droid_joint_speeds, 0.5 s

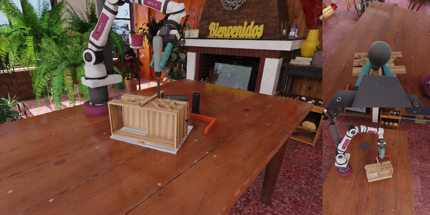R joints -26 26 84 -69 97 82, 430 40 290, 17 -62 -77, -97 -26 0, 29. Camera 954 -446 395, -67 65 -36, 69 72 -1

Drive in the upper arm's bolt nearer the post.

[0.00, 0.00, 0.00, 0.00, 0.00, 0.00, 1.00]
